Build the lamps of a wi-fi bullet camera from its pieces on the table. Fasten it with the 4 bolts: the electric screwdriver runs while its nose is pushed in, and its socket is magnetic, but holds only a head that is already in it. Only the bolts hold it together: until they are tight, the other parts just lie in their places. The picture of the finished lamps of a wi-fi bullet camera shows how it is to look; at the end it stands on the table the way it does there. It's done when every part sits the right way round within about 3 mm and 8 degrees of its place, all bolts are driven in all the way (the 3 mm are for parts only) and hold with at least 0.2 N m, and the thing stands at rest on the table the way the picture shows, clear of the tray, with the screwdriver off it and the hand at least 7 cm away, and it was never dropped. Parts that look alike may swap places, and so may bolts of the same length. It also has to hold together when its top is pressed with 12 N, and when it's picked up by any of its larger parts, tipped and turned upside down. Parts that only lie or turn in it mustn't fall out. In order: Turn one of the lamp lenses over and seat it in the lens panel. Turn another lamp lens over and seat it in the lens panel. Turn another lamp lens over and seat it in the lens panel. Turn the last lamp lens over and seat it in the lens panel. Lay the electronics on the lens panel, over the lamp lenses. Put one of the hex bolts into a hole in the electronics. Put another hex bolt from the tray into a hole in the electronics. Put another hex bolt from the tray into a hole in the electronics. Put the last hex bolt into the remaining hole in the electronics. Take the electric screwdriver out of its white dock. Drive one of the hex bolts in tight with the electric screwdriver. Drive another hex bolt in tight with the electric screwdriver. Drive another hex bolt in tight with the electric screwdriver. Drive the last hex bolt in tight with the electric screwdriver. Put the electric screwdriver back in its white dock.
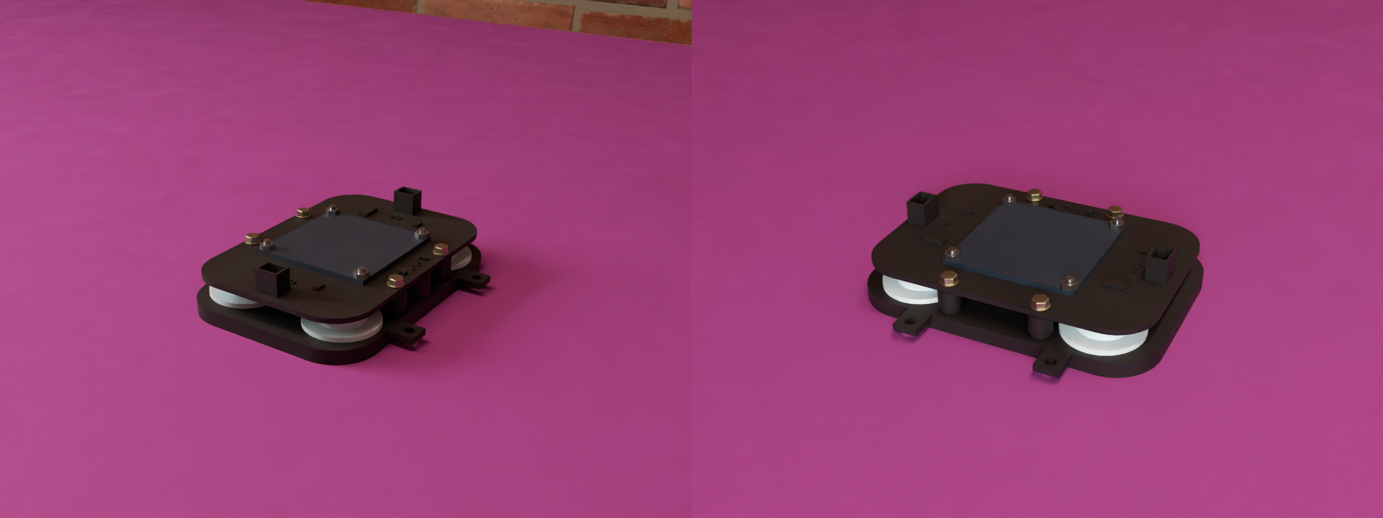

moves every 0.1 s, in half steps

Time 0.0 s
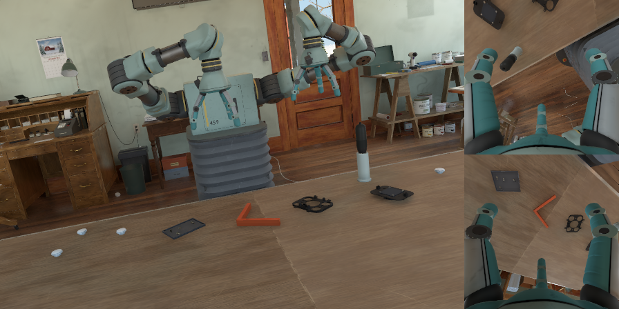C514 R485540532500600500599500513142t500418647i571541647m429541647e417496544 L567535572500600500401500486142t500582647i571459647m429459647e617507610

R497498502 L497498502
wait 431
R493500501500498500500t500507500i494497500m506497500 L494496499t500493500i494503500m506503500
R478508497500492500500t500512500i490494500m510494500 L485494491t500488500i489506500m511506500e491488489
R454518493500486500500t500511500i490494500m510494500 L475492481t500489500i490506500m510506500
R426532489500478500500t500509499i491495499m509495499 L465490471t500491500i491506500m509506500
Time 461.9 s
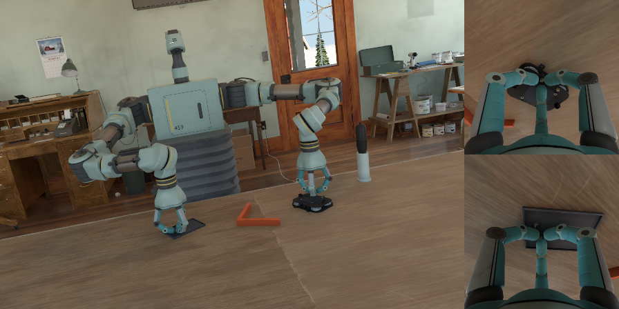C514 R439617516500600500598500520009t500487632i511506633m489506632e373560540 L551612541499600500597501523012t500514633i512493633m488493632e583539602

hold
hold
hold
R500490500499500498500m498501502
R502480499495498497500
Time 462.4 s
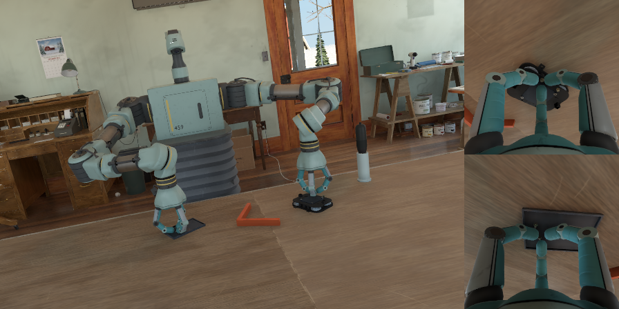C514 R439617516500600500598500520014t500486632i512507633m486508633e373560540 L551612541499600500597501523012t500514633i512493633m488493632e583539602

R505470493491498492500m499501502
R507468489489498489500m501499500
R507474489489498489500m502499499
hold
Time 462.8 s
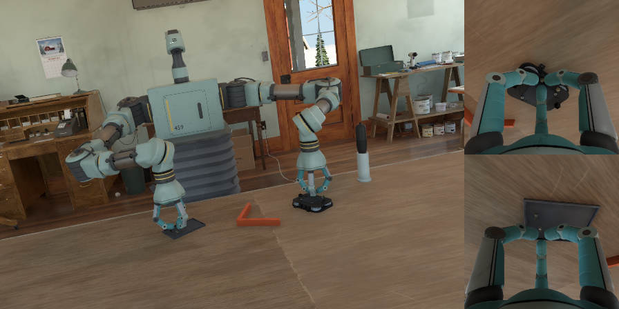C514 R441613514505600495598496521013t500486632i512507633m487508633e371559540 L551612541499600500597501523012t500514633i512493633m488493632e583539602

hold
hold
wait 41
R500502500500498500500 L498488501500502500500
R501512494500494500500 L497472502500508503500
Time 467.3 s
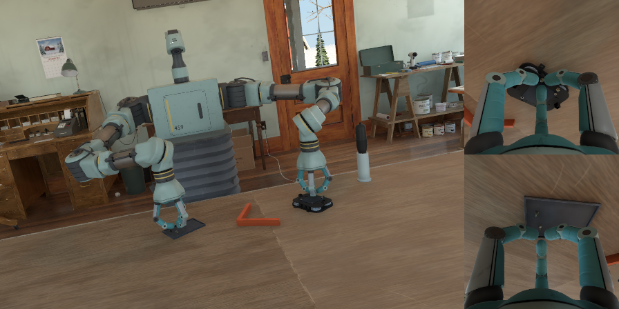C514 R441612514506600493598496521013t500486632i512507633m487507633e370559541 L551612541499600500597501523012t500514633i512493633m488493632e583538602

R502520493500490500500 L496452501501516507500
R501522492500490500500 L490440497500530513500
R499520496500492500500 L483436491498544520500
R499518498 L478440484496556524500
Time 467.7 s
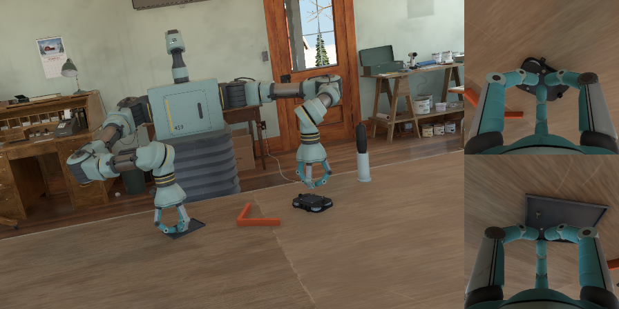C514 R441616513506600494596496526013t500486632i512507633m487507633e371560541 L550605541494600500599506510012t500514633i512493633m488493632e584535603

R497516500 L471444479494564528500
L470448478493568531500
L469450476490568533500
Rm500500501 L467452475486568534500
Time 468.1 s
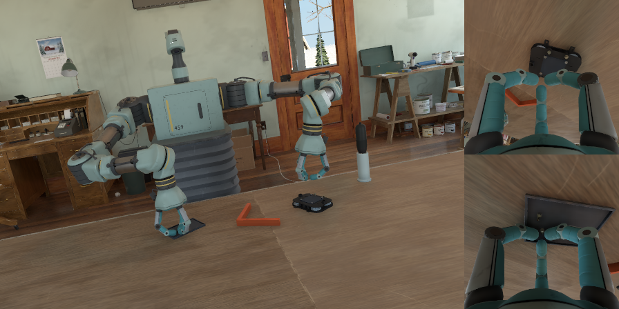C514 R441617512506600494596496527012t500486632i512507633m488507632e371561541 L545597537479598502595521476012t500514633i512493633m488493632e583533602

L466452476483566534500
L466450476480566533500
Rt500500501 L466448476479566532500
Rm499500502 L466448476475564533500
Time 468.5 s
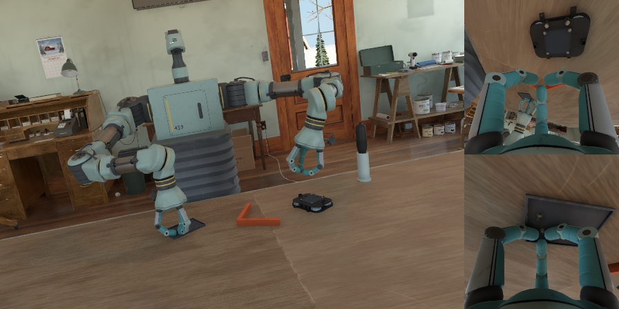C514 R441617512506600494596496527012t500486632i512507633m489507632e371561541 L540590533463593504575533443012t500514633i512493633m488493632e582532599

L466450476470562533500
L467452477470560533500
Rm498500502 L471456479471556531500
L474462483475546527500
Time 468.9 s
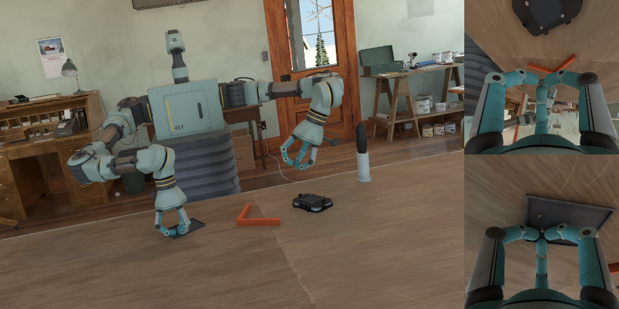C514 R441617512506600494596496527011t500486632i512507633m489507632e371561541 L535582530448585505547533418012t500514633i512493633m488493632e581532596

L480472488482534519500
Rm497501502 L487482493
hold
Rt500499501
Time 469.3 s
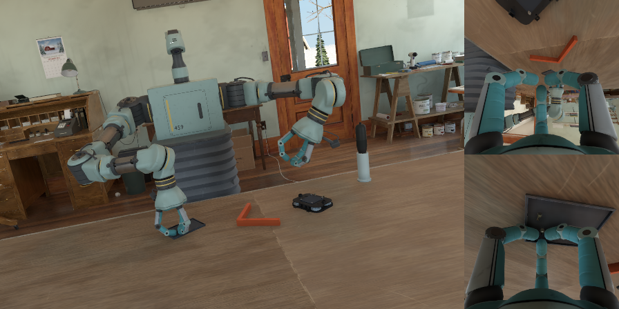C514 R441617512506600494596496527011t500486632i512507633m489507632e371561541 L533579528442581507531530410012t500514633i512493633m488493632e579533594

hold
hold
Rm496501503
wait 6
Rm495502503
hold
hold
hold
Rm498501502
Rt500502499i497498498m502499499
Rt500504498i495497497m504498498
hold
